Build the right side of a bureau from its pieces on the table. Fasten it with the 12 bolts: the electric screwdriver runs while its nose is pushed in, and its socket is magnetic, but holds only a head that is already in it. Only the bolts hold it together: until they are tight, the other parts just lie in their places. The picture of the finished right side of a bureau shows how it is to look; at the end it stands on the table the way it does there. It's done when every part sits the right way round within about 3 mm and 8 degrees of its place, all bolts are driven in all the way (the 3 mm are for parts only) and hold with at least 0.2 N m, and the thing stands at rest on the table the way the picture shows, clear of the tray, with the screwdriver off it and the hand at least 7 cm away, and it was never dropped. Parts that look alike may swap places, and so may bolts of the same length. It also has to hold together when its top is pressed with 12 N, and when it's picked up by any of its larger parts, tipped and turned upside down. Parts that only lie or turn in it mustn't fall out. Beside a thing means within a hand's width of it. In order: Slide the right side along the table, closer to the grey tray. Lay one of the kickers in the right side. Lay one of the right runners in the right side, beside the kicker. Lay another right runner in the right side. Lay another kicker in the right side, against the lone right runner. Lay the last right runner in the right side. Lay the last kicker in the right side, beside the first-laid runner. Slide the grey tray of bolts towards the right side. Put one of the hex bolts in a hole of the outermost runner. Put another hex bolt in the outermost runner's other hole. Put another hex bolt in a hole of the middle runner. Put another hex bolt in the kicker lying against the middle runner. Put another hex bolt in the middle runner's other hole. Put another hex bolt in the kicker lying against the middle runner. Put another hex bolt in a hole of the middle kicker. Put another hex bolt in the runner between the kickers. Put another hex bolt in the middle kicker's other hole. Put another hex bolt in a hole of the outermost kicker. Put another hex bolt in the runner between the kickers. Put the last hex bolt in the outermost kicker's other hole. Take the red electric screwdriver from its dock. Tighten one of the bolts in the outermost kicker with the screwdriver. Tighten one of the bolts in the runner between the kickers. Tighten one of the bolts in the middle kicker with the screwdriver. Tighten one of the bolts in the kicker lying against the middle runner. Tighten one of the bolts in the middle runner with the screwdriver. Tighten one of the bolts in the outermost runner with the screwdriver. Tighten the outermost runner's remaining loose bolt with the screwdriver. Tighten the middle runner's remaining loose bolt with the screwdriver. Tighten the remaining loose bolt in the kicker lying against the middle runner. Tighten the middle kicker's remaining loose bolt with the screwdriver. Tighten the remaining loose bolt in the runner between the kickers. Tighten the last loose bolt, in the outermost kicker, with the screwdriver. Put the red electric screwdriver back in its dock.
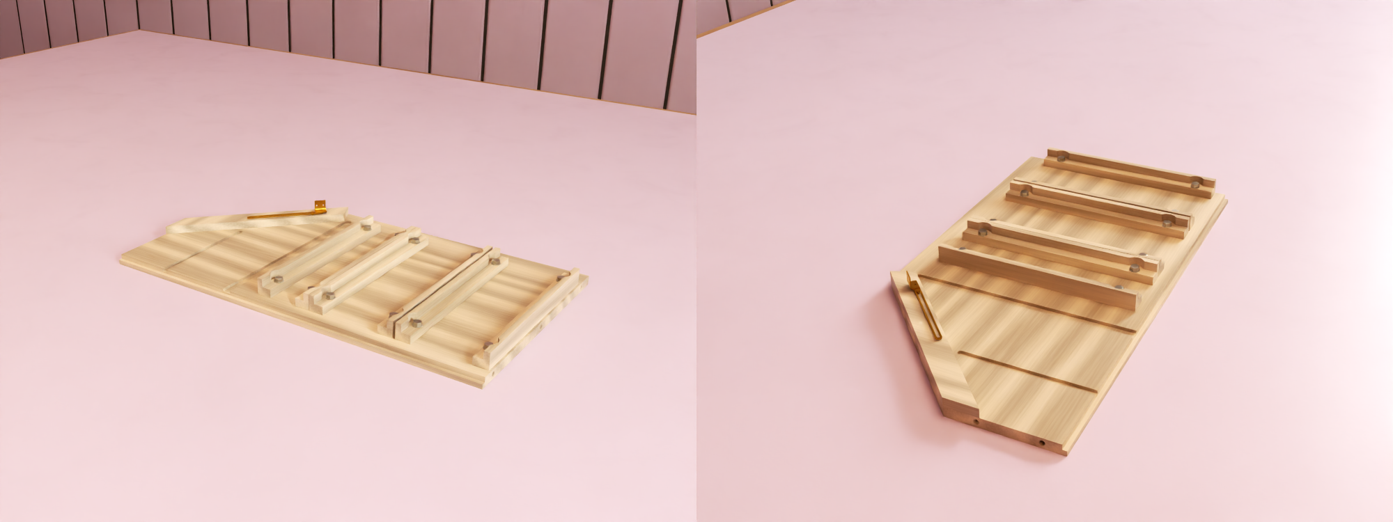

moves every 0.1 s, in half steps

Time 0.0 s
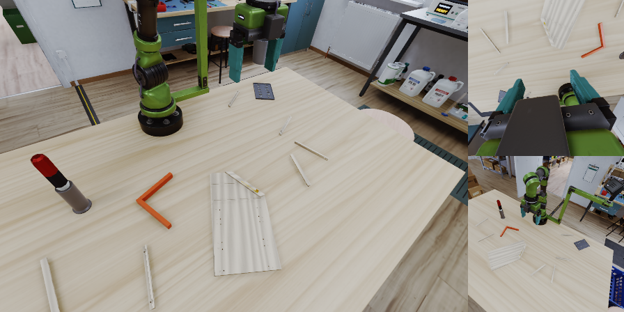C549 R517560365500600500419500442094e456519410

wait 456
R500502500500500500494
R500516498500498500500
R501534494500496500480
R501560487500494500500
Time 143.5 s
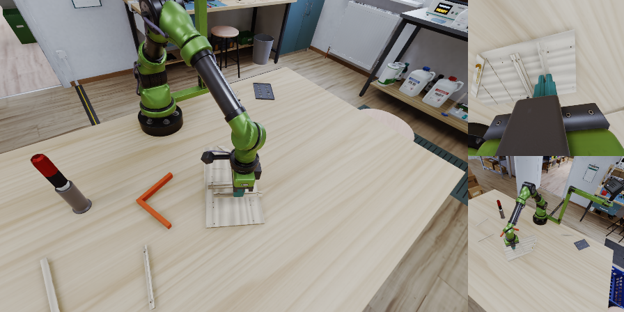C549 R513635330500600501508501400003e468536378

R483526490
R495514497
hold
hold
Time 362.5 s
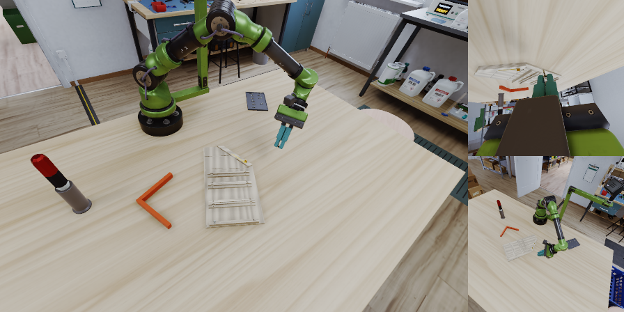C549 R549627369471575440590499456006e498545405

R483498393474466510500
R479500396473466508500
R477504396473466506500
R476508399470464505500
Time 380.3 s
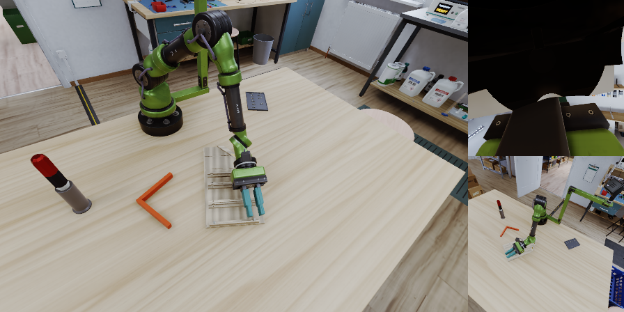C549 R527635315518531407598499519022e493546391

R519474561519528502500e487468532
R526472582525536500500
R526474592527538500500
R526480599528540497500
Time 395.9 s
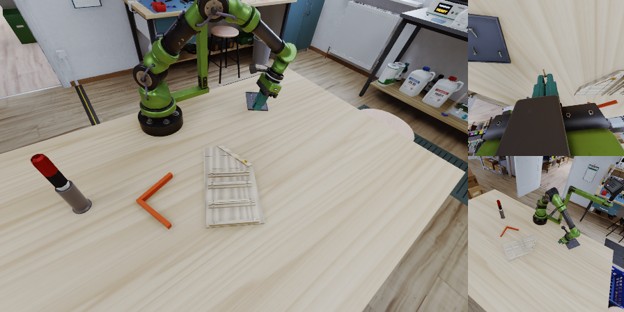C549 R535630428466593488534500406006e492537411

R495486392489468523500
R492488391489468521500
R490488389489468521500
R487490392487468522500
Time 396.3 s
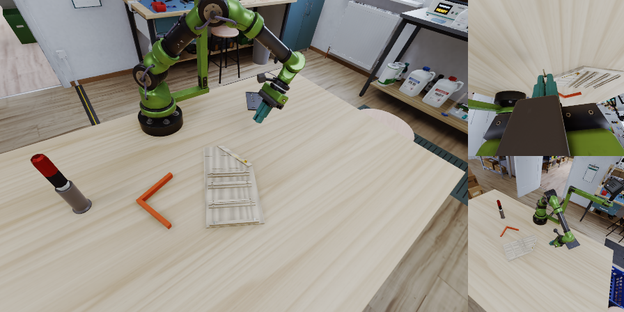C549 R534627407457586474552500415006e493538408

R485492393484468520500
R482494391484468518500
R478494392483468516500
R475496395481468517500
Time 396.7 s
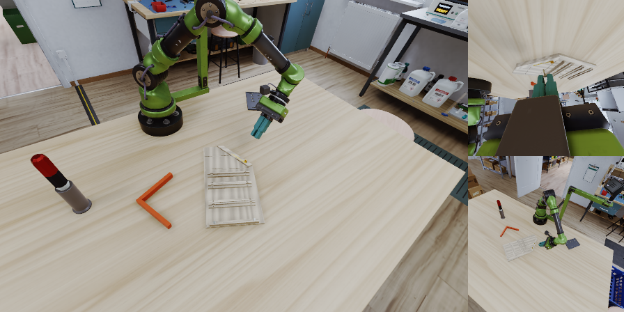C549 R530626383454576454571500430006e492538406

R471498396479468517500
R469500394479468515500
R465502397479466513500e483492481
R462504400476466512500
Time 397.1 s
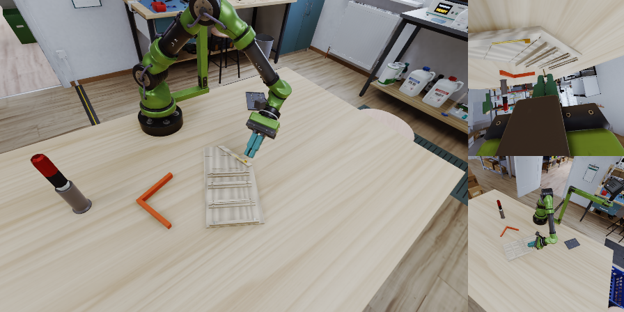C549 R523626361460562432586500449006e489537403

R460506403476464512500
R459510405474464510500
R455514408473464508500
R454520412473464506500
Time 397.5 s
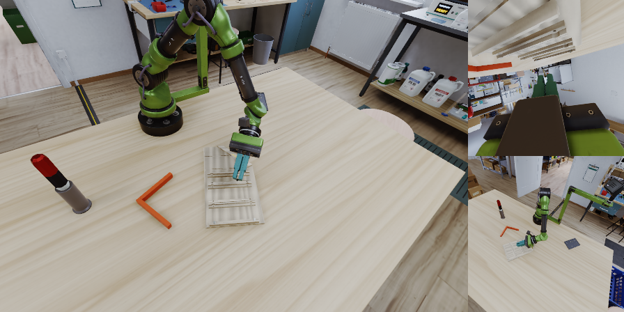C549 R512628337479542412597500477006e488537400

R456524418472466505500
R461526433476468504500e517530467
R476526458486478501500
R487522480494490499500
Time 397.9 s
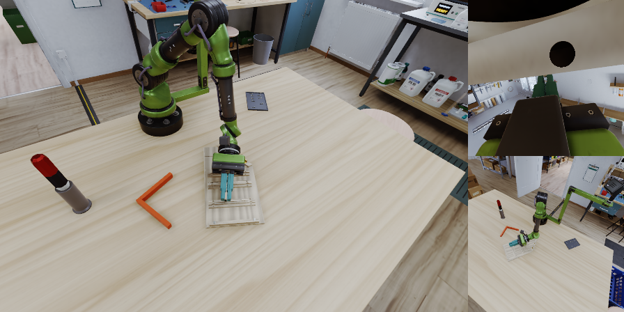C549 R506634325496528404600500496006e491542394

R496512493
hold
hold
hold
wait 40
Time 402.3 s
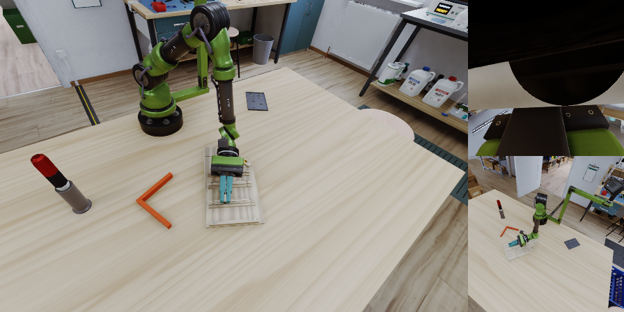C549 R505635324497528404600500496006e492544393

R492500500
R478502501
R467504500
R465504500
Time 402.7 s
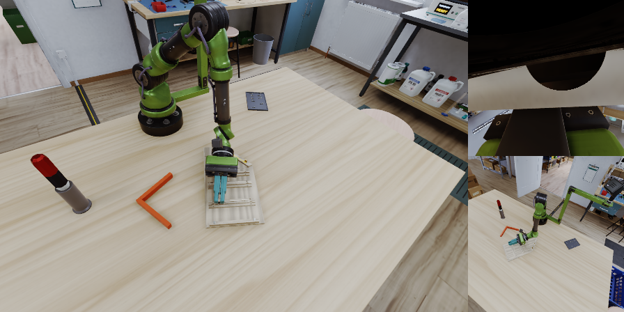C549 R500635324497528404600500496006e491543392

R473508500
R484514502
R492514500
R498510499
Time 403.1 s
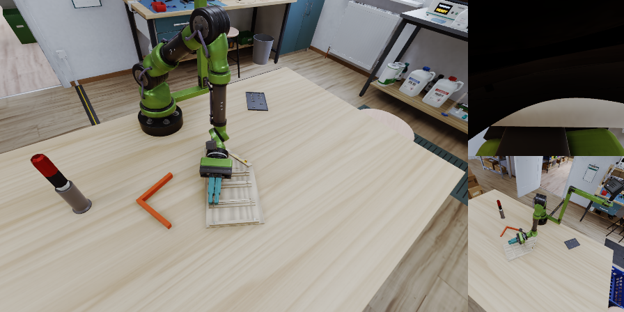C549 R497638324497528404600500496006e492545391

R500508500
R500506500
R500504500
R500506500
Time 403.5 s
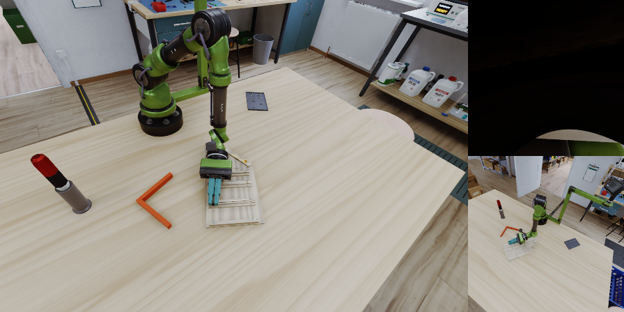C549 R497639324496528404600500496006e493546391

hold
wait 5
R502506500
R502504500
hold
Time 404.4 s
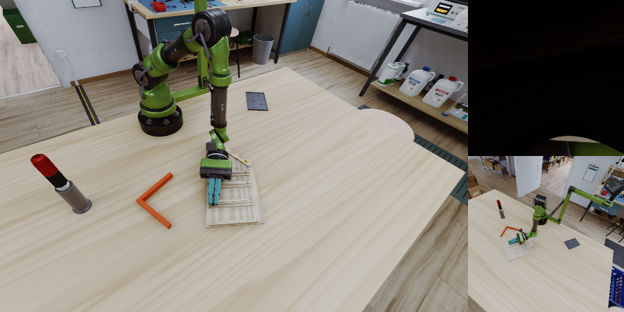C549 R497639324496527404600500496006e493546391

hold
R500502502
R500502500
R498502499
R500502498
R500502498
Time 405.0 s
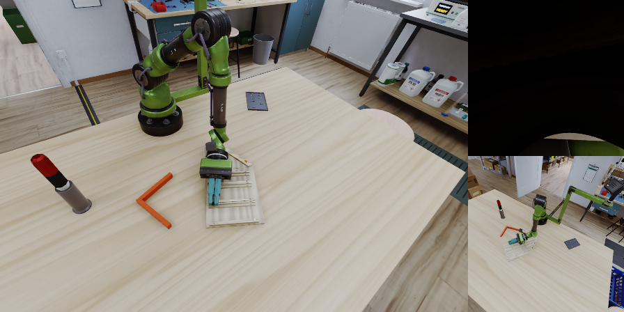C549 R497639324497528404600499496006e493546391

hold
hold
hold
hold
hold
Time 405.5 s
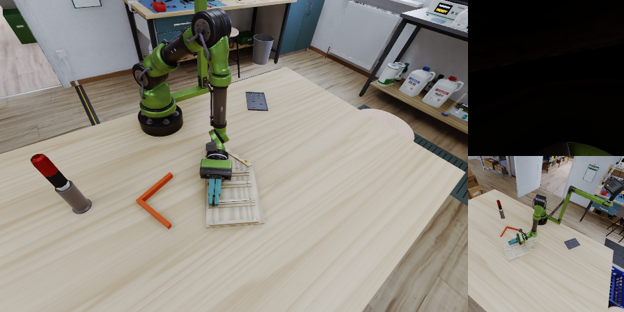C549 R497639324497528404600500496006e493546391

hold
hold
hold
R500500500
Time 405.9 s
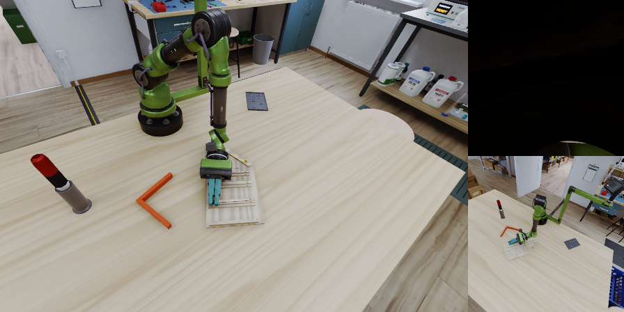C549 R497639324497528404600500496006e493546391

R500502500
hold
R500502502
hold
R500502500
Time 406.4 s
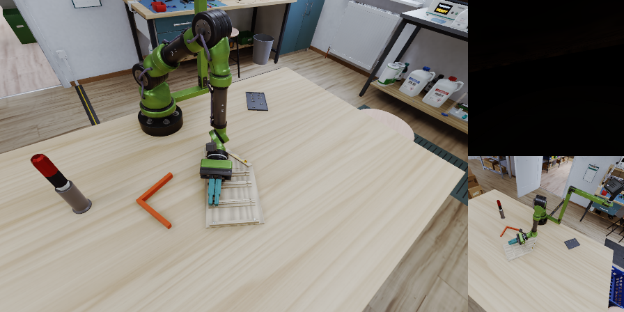C549 R497639324496528404600500496006e493546391

hold
hold
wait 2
R500500500500500500514
R500500500500500500505
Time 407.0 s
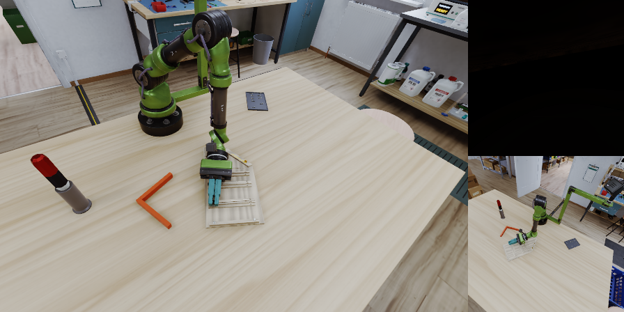C549 R497639324497528404600500496006e493547390

hold
hold
hold
hold
R502500500500500500506
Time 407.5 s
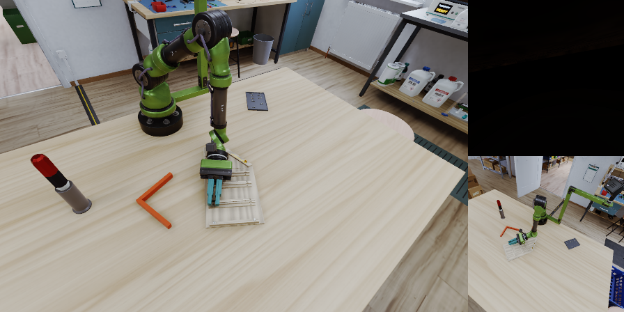C549 R497639324497528404600500496011e493547390

R500494500
R498488500500500500511
R496484501
R496484501
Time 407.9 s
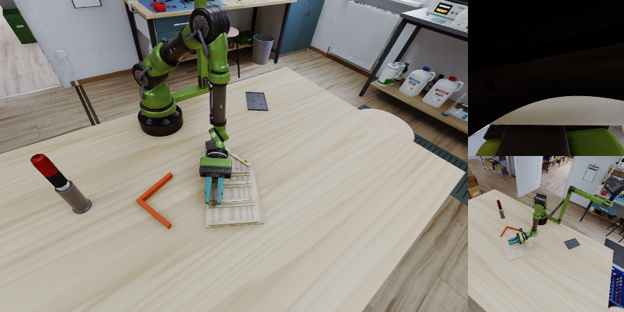C549 R497637325497528404600500496022e492545391

R496490501
hold
hold
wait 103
R502496501500498500500
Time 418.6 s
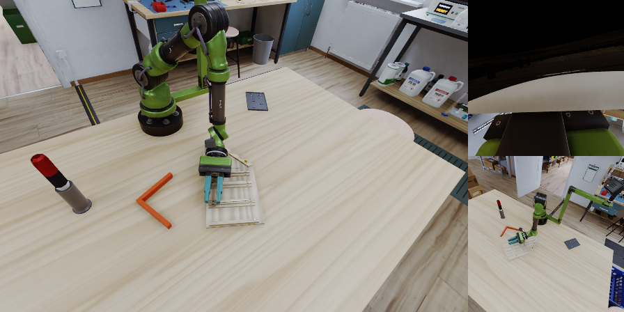C549 R496636325497528404600500496022e491543392

R511486512504494501500
R521478528511486502500
R537474553521474501500
R550472572528466504500
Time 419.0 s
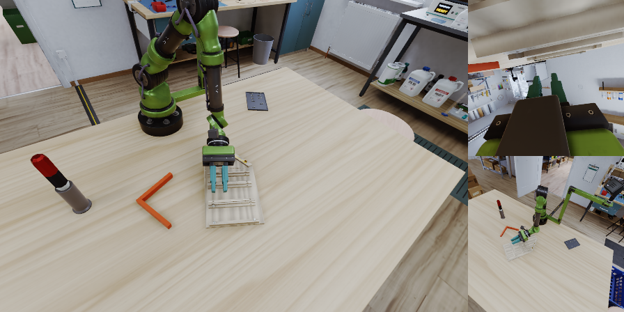C549 R503631333510538408599500511022e484536396

R557474583530462505500
R560480588530462507500
R559486591529462510500
R555490594529464510500
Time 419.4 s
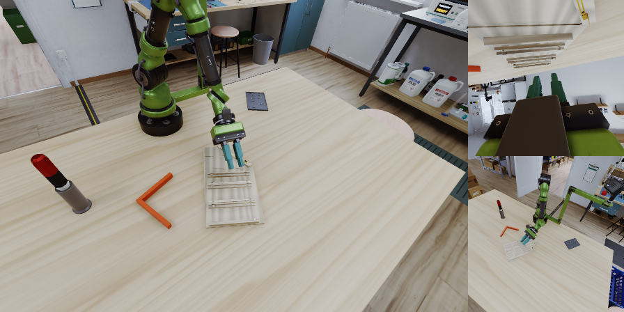C549 R515627352531558424592501538022e469524406

R553492594528464512500
R552494597526464514500
R550496599524466515500
R546500600522468515500
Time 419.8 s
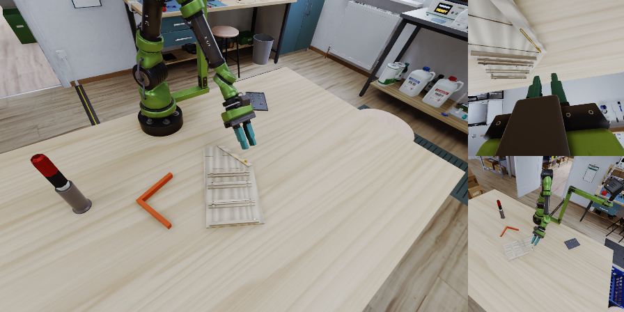C549 R526626374540574446579501561022e460519413

R541502601520468516500
R539504604519468518500
R535504603519468518500
R531506604517468521500
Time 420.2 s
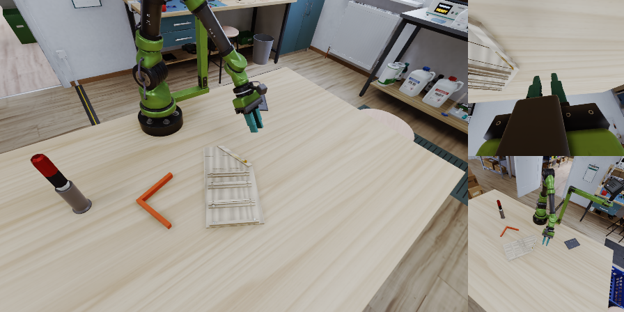C549 R534626396541585467563500578022e459519416

R527508603515468521500
R523512604516468523500
R518514603514468523500
R514514603512466524500
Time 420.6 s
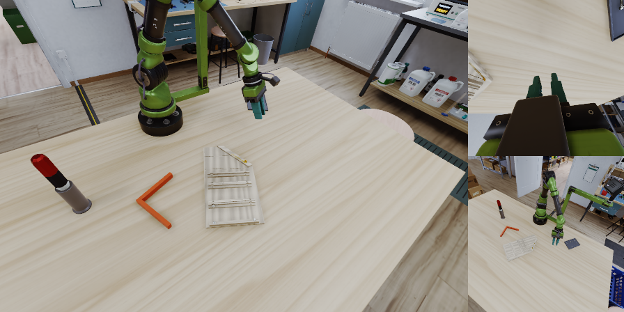C549 R539629418531594485542501591022e465521414

R512518604512466524500
R510522602510466526500
R508526603508466527500
R505530600506466527500
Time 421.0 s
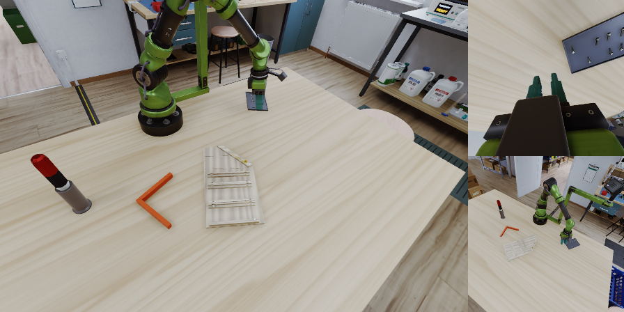C549 R541633441514599497518500598022e478527412

R504532594504468526500
R503532580503472522500
R501530549503482514500
R501524522501492506500
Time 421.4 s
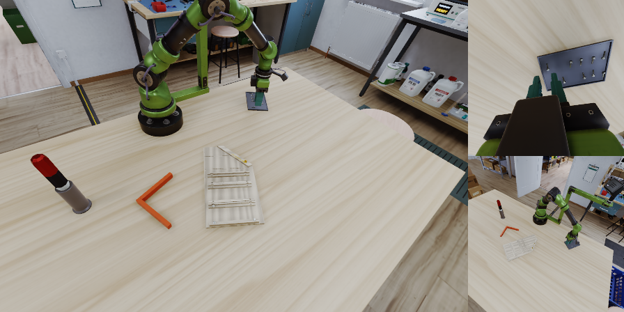C549 R541639455500600500501500600022e492537415

R501514506
hold
R502500500
hold
hold
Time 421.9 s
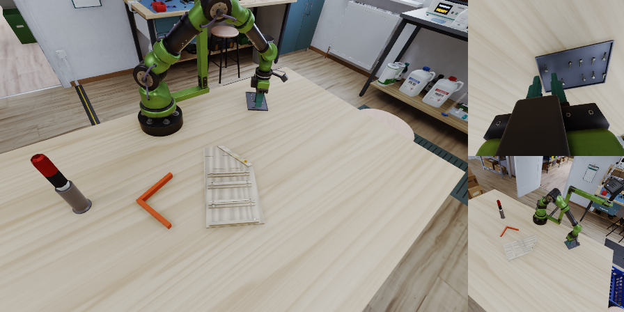C549 R541641455500600500500500600022e493538415

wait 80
R500500500500500500492
R499506502492502500500
R499512504480504501490
R499516504480504501500
R500516502485502499500
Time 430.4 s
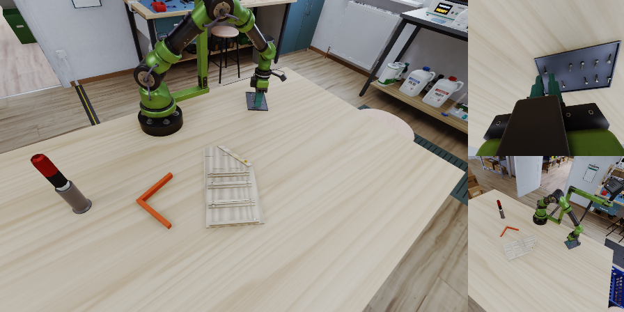C549 R541643456500600491502509600013e495539421

R500514500
R500514500
R500512498
R502508500
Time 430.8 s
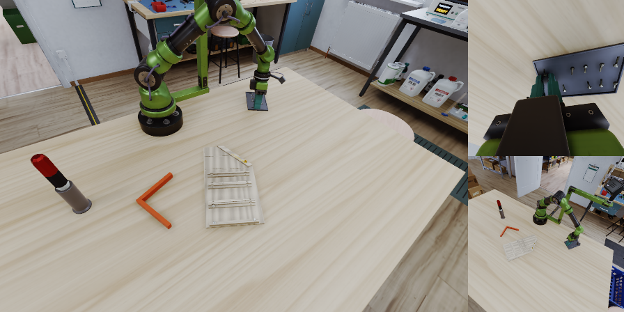C549 R541646456500599487503513599012e497541423

R502504500
hold
R502504500500500500488
hold
hold
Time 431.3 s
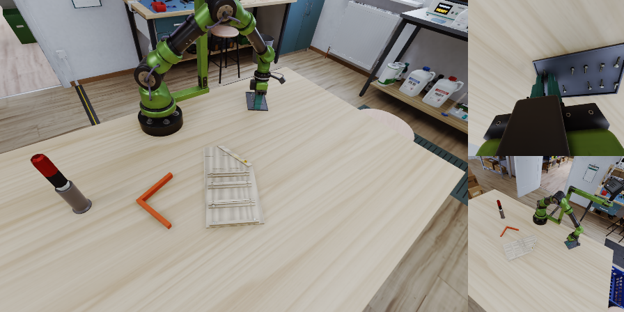C549 R541646456500599487503513599007e497541423

hold
hold
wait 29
R500498500
R500484500
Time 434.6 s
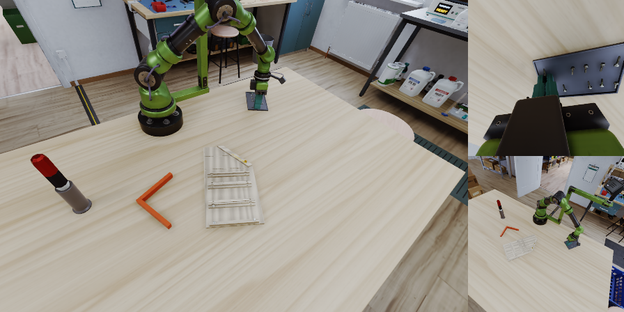C549 R541646456500599487503513599006e497541423

R501466494500502498500
R501456479499510494500
R500454455499518488500
R501460428499528480500
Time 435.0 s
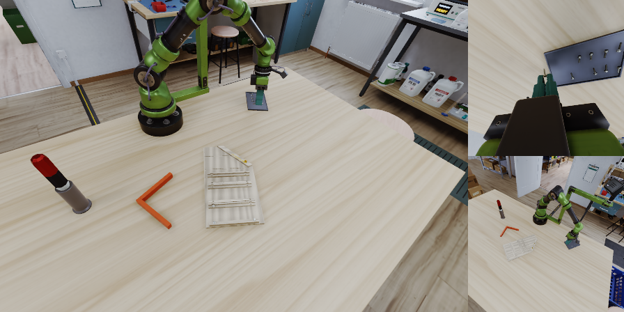C549 R541637449505599486513513598006e491535420

R501466409498536476500
R499472402496538476500
R497476400492538477500
R494480399491538478500
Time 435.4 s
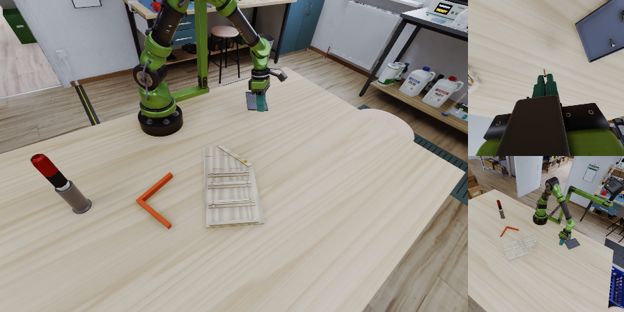C549 R541631428518596479542511590006e478526416

R490482399491538478500
R488486398489536478500
R486488398487536479500
R482488399485536479500
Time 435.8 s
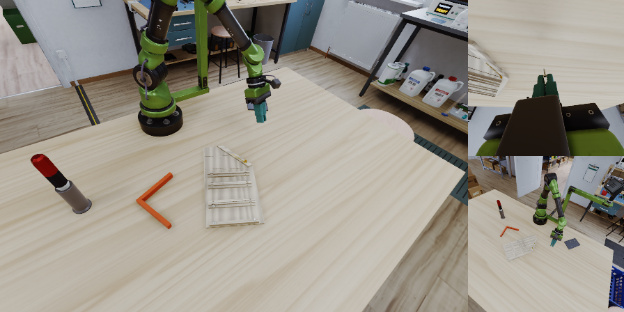C549 R539628406526590465567509574006e470522416

R478488400483536479500
R474490401481538482500
R470490400482538484500
R466492399480538484500
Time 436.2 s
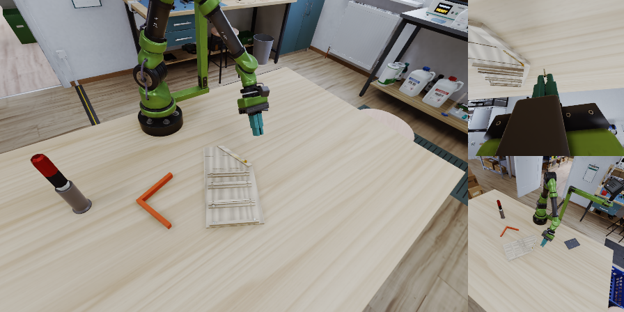C549 R533626387526582449584507554006e467521416

R464494400478538485500
R460498403476540487500
R458500403475540490500
R454502404473540490500
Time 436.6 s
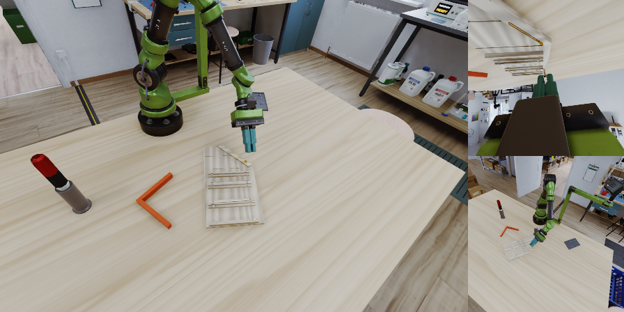C549 R525626365516569430596505527006e471523414

R453504404471542492500
R451506407470544495500
R450510409470546497500
R448516412469546499500
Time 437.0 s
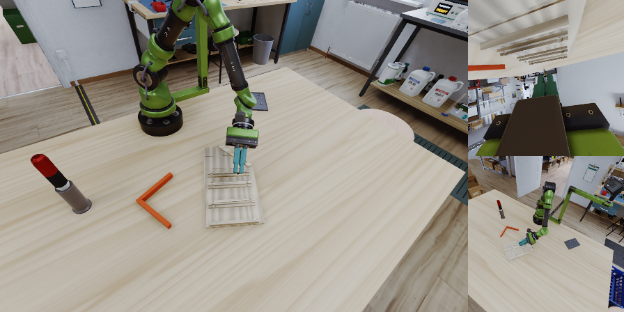C549 R515627344493552415600503493006e483530410

R449520416467544502500
R452524421470542505500
R462526437477536506500
R477524464486522503500
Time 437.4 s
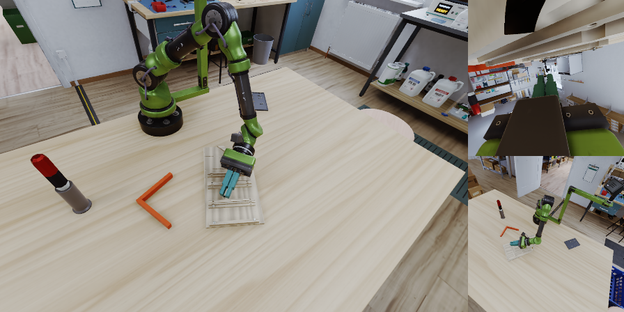C549 R504633327462532413592501460006e497545403

R490520486494510501500
hold
hold
hold
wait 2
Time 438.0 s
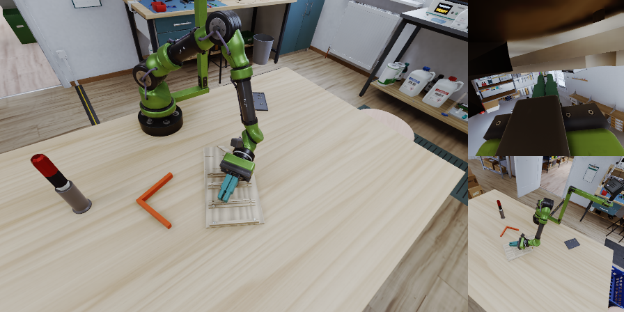C549 R503635326460530414591500458006e500549401

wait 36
R494500501
R483502506
R474504510
R470504513
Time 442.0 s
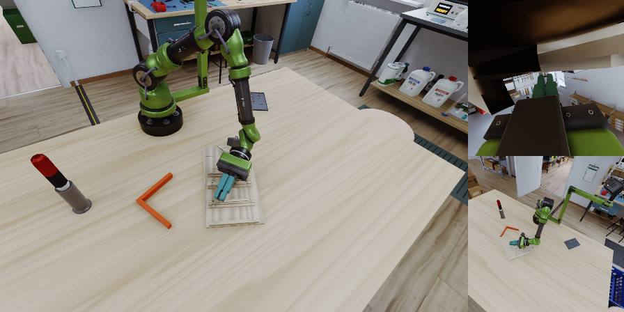C549 R500635327460530413591500458006e499548402

R472506513
R483512508
R493514504
R498510500
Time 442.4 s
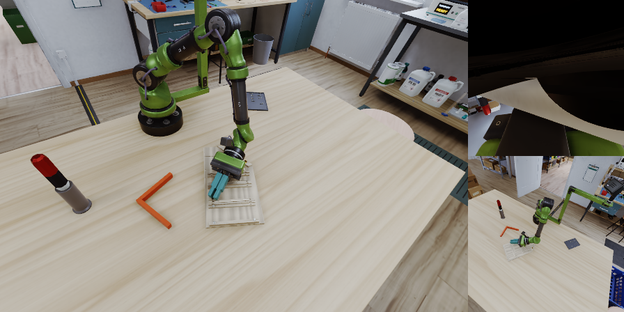C549 R496637329460530413591500458006e499548402

R500506500
R500506500
R500506500
R500506500
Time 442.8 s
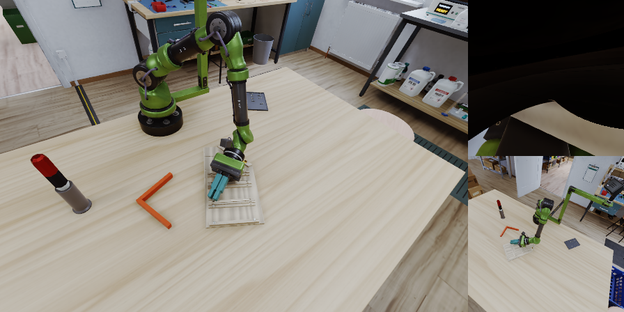C549 R496638329460530413591500458006e500549401

R500504500
R500504500
hold
hold
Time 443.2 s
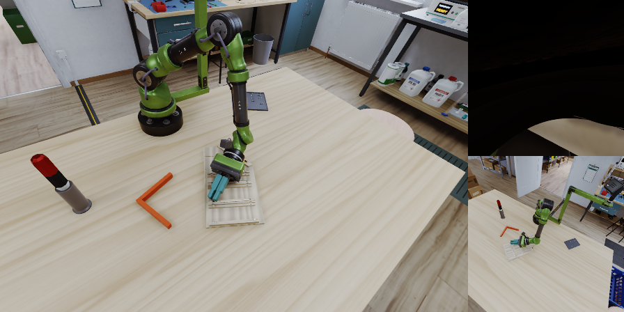C549 R496639329460530414591500458006e500550401

hold
hold
R500500500500500498515
R500500500500500498505
